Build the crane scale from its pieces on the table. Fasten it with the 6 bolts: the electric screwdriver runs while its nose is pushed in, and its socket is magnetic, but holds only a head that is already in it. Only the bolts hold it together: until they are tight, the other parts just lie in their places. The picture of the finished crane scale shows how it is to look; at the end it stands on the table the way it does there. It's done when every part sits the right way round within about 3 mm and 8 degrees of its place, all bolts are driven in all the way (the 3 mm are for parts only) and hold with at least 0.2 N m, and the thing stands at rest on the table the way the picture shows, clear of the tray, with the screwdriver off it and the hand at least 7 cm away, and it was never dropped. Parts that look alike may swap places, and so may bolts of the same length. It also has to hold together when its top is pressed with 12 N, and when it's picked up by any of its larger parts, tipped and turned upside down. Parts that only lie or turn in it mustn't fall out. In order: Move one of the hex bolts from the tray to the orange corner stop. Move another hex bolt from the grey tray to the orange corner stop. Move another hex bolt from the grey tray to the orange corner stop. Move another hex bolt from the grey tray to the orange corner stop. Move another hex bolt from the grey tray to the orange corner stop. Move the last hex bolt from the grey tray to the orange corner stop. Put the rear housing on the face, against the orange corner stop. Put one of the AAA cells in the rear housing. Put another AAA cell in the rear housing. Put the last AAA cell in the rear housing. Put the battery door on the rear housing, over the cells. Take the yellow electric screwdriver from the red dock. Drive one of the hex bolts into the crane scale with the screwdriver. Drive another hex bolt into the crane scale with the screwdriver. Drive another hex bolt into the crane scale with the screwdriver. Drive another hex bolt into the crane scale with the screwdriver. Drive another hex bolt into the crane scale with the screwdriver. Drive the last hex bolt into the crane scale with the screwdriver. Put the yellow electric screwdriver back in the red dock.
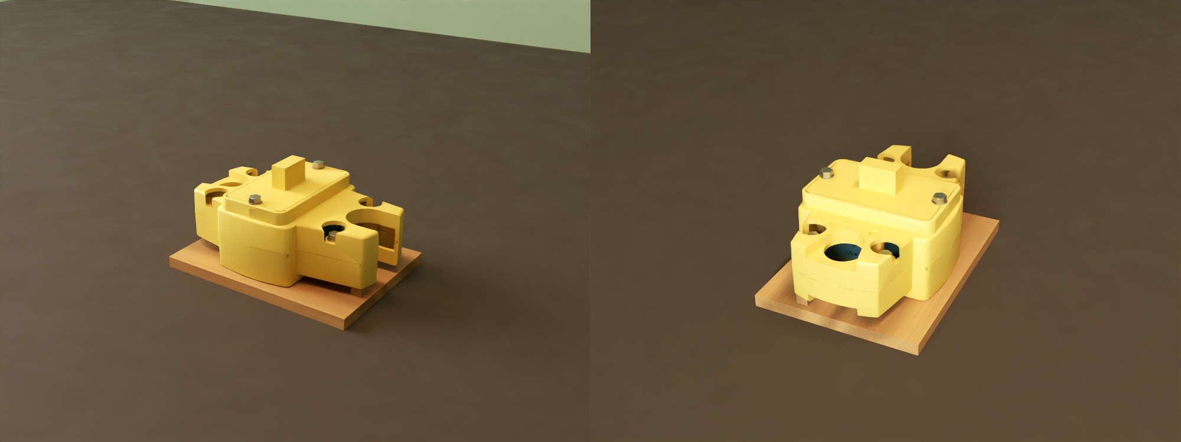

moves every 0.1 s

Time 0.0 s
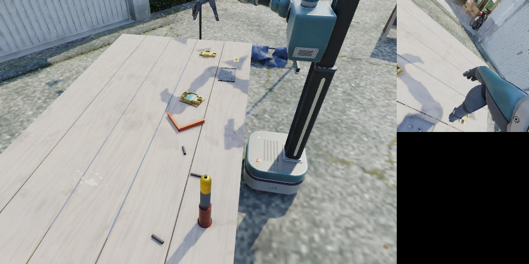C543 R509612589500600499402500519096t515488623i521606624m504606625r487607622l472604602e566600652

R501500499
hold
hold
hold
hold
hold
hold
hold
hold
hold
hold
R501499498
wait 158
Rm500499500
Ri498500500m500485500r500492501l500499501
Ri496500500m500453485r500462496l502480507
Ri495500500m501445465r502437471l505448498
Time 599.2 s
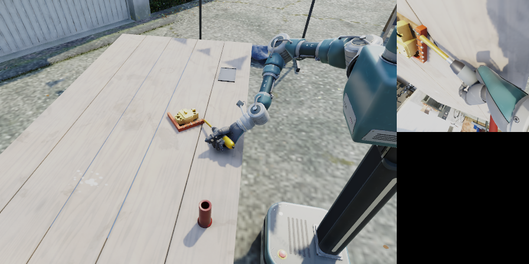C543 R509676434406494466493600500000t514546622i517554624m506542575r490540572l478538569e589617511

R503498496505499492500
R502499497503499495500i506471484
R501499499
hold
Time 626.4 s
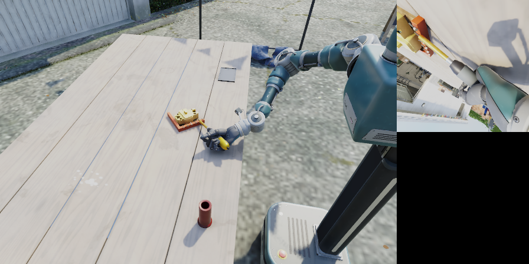C543 R505673434410467471470594487000t513546622i517553624m506542574r490540572l478538569e599632508

R501502497504498492500m500500496
R502504497504498493500
R501503496506498491500
R502503495508498488500
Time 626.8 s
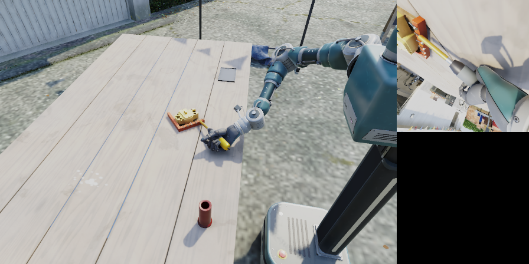C543 R505675433408479467480598492000t513546622i517553624m506542574r490540572l478538569e595627509

R502501494508498487500
R502500493507498488500
R503499494506498490500
R503498495505499492500
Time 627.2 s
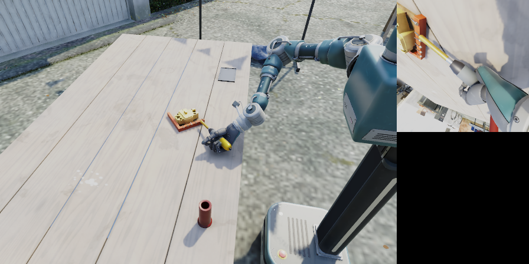C543 R506676431407496463495600501000t513546622i517553624m506542574r490540572l478538569e588619509

R502498498504499495500
hold
hold
R501499498501500499500
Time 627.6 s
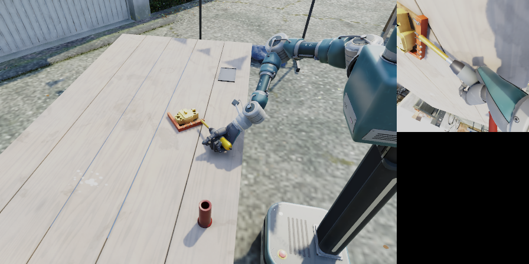C543 R506676431407499463498600503000t513546622i517553624m506542574r490540572l478538569e586616509

hold
hold
hold
hold
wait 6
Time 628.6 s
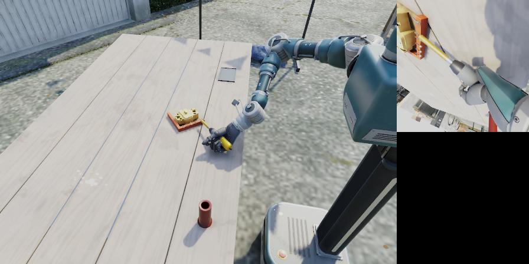C543 R506676431407500463498600503000t513546622i517553624m506542574r490540572l478538569e586616509

hold
hold
hold
hold
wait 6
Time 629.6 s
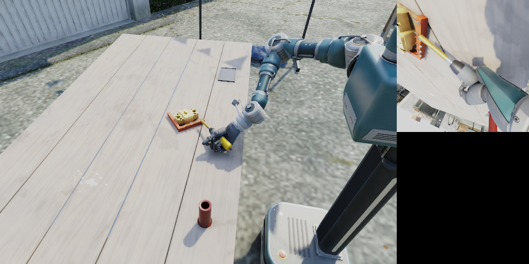C543 R506676431407500463498600503000t513546622i517553624m506542574r490540572l478538569e586616509

hold
hold
hold
hold
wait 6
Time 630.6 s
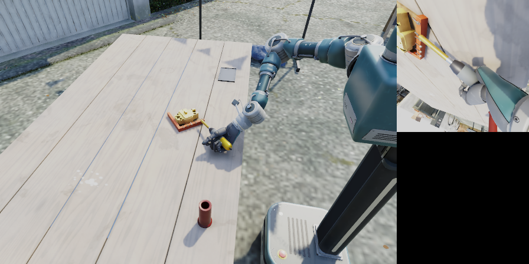C543 R506676431407500463498600503000t513546622i517553624m506542574r490540572l478538569e586616509

hold
hold
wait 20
R500497499
R500494499
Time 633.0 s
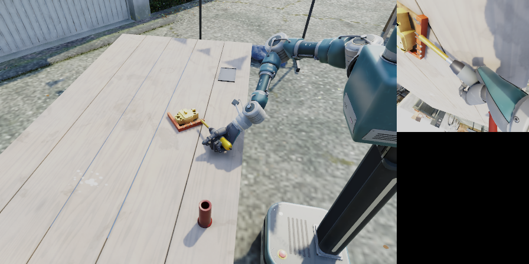C543 R506676431407500463498600503000t513546622i517553624m506542574r490540572l478538569e586616509

R498486499498502500500
R496479501495503500500
R492472503491505500500
R490469506487507499500
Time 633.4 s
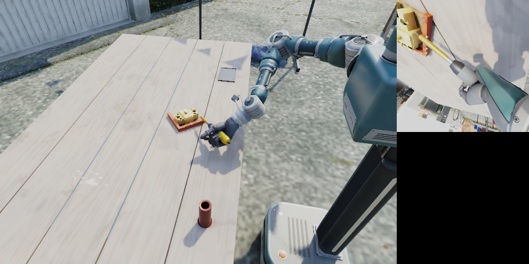C543 R504667432405496468498600494000t513546622i517553624m506542574r490540572l478538569e586613510

R487467508485509500500
R485468510484510500500i506471483
R485469512484510500500
R485469513483509500500
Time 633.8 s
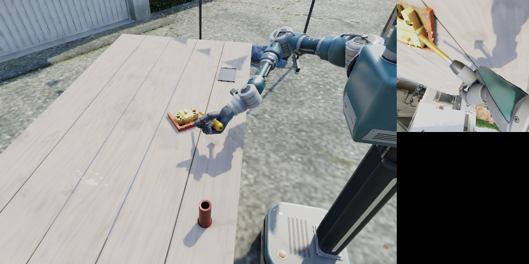C543 R497654437402490483495596472000t513546622i517553624m506542574r490540572l478538569e589611513

R487470514483509500500
R488472516483510500500
R489474517484510500500
R489475519484510500500
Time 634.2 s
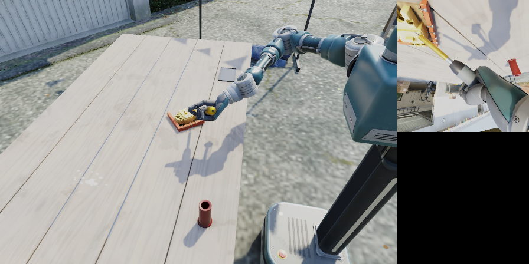C543 R492643445401488499490587451000t513546622i517553624m506541574r490540572l478538569e593610515

R489477520484509501500
R490480522483509501500
R490484523483510500500
R490486523483510500500
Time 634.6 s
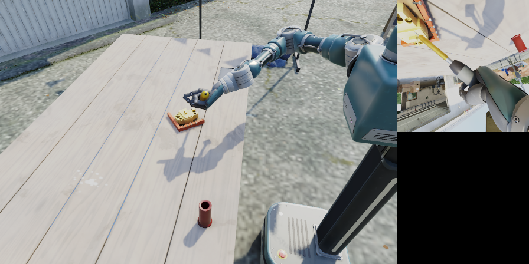C543 R488636455402488515481572434000t513546622i517553624m506541574r490540572l478538569e597610517

R491488524484510500500
R492490526484510500500
R494491527483509500500
R495493528483509500500
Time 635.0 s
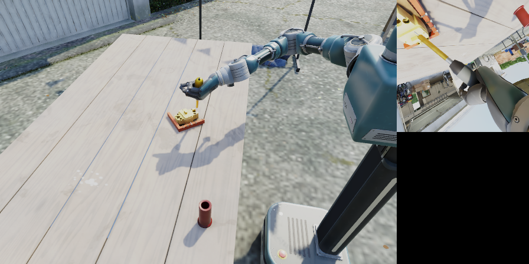C543 R484633466405493530471555421000t513546622i517553624m506541574r490540572l478538569e601612518

R496496528483510500500
R496497527484510500500
R497500528483510500500m500500496
R498502529483510501500
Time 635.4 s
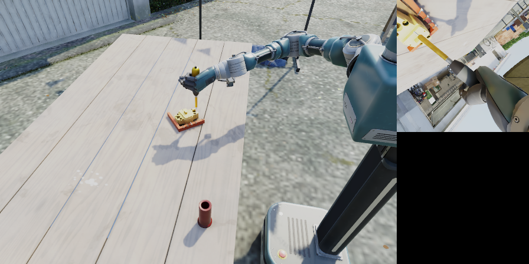C543 R483633479410502544460535415000t513546622i517553624m506541574r490539572l478538569e605615519

R499507527484509500500
R499509524486508500500e508509500
R500511518489507500500
R501512511493505500500
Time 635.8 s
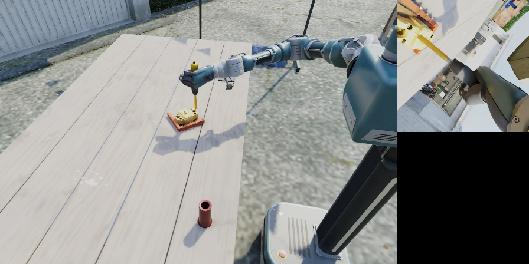C543 R482637488415510552451519415000t513546622i517553624m506541574r490539572l478538569e609620518

R501510505496502500500
R500507501
R500504499
hold
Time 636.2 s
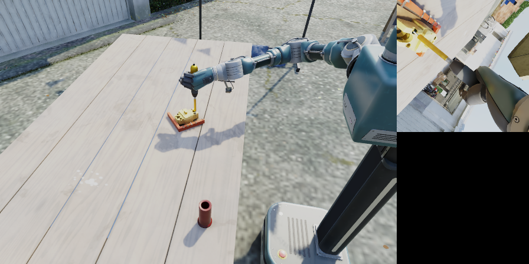C543 R482640489415511552450518415000t513546622i517553624m506541574r490539572l478538569e609622517

hold
hold
hold
hold
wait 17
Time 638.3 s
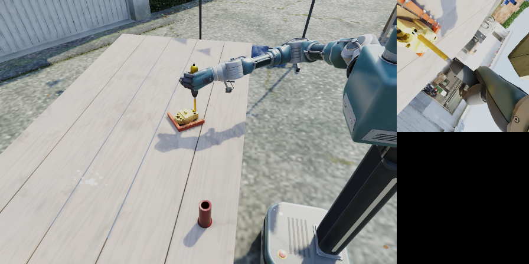C543 R482640489415510552450518415000t513546622i517553624m506541574r490539572l478538569e609623517

hold
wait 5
R500500498
R500501498
R501502498
